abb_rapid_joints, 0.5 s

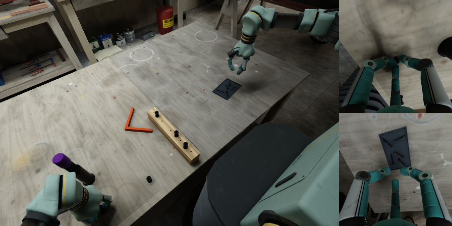R joints 90 62 -96 88 -121 101 -150, 503 -430 128, 0 1 -100, 82 -58 0, 27, tips 0 -22 146, 19 10 146, -19 11 146. L joints 79 72 -103 111 -125 81 33, 392 403 21, 0 -1 -100, 96 26 0, 11, tips 0 18 146, 6 -4 139, -13 -8 145. Torso joints 331. Base. Camera 151 245 661, 51 -35 -78, -61 -79 -5
T_ROB_R: MoveAbsJ [90.2,62.0,-95.7,88.0,-120.9,101.4,-150.0], vmax, fine, tool0;
T_ROB_R: g_MoveTo 27.5;
T_ROB_R: Set_thumb [0.0,-22.2,146.2];
T_ROB_R: Set_index [18.6,10.5,146.2];
T_ROB_R: Set_middle [-18.8,10.7,146.4];
T_ROB_L: MoveAbsJ [79.3,71.9,-103.5,110.7,-125.1,81.3,33.4], vmax, fine, tool0;
T_ROB_L: g_MoveTo 11.1;
T_ROB_L: Set_thumb [0.0,18.4,146.3];
T_ROB_L: Set_index [5.7,-3.7,139.3];
T_ROB_L: Set_middle [-13.5,-7.7,145.3];
Set_torso [331.3];
Set_base [0.0,0.0,0.0];

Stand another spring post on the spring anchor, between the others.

T_ROB_R: MoveAbsJ [90.2,61.8,-95.7,87.8,-120.9,101.4,-150.1], vmax, fine, tool0;
T_ROB_R: g_MoveTo 27.6;
T_ROB_R: Set_thumb [0.0,-22.3,146.2];
T_ROB_R: Set_index [18.7,10.6,146.2];
T_ROB_R: Set_middle [-18.8,10.8,146.3];
T_ROB_L: MoveAbsJ [78.4,71.6,-103.7,110.1,-125.1,80.3,33.8], vmax, fine, tool0;
T_ROB_L: g_MoveTo 34.8;
T_ROB_L: Set_thumb [0.0,20.4,146.5];
T_ROB_L: Set_index [32.1,-17.8,150.8];
T_ROB_L: Set_middle [-17.5,-10.3,146.3];
